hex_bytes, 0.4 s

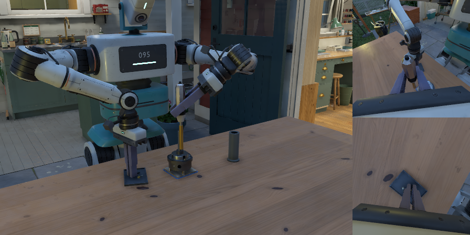R -159 521 1036, 1 100 0, -68 1 73, 6. L -8 298 1017, -76 64 -3, -4 0 100, 30. Base. Camera 540, 0 30 95, 100 1 0

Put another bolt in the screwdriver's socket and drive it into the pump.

800800800800800800D5B800800800800800800FF0800800800
